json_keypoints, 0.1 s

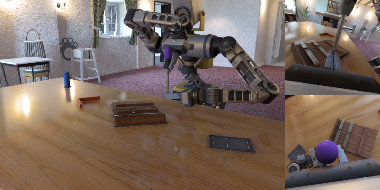R 401 81 998, 50 -9 -86, -19 -98 -1, 29. L 401 91 865, 0 -99 -16, -100 0 0, 2. Base. Camera 1312 636 1151, -77 -59 -26, -61 79 0
{"right": {"points": [340.3, 91.8, 1101.0, 405.5, 104.5, 998.1, 396.0, 56.5, 997.8]}, "left": {"points": [400.6, 209.8, 883.9, 390.3, 91.3, 864.6, 412.0, 91.4, 864.6]}, "base": [0.0, 0.0, 0.000]}

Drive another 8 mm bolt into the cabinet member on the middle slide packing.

{"right": {"points": [340.2, 91.9, 1101.3, 402.5, 90.2, 998.3, 398.7, 70.6, 998.2]}, "left": {"points": [400.5, 209.9, 882.5, 382.8, 91.3, 863.9, 419.5, 91.4, 864.1]}}
